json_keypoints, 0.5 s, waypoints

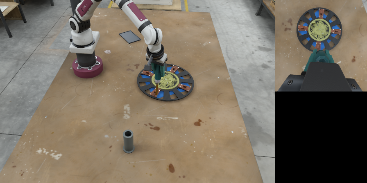R 405 -192 920, 14 31 -94, 90 -43 -1, 28. Camera 385 -996 1563, -7 72 -69, 100 10 0
{"arm": {"points": [388.0, -229.8, 1032.5, 383.3, -181.7, 920.0, 426.9, -202.5, 919.7]}}

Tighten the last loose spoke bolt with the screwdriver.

{"arm": {"points": [387.3, -230.8, 1028.1, 396.1, -187.7, 916.0, 414.1, -196.4, 915.8]}}
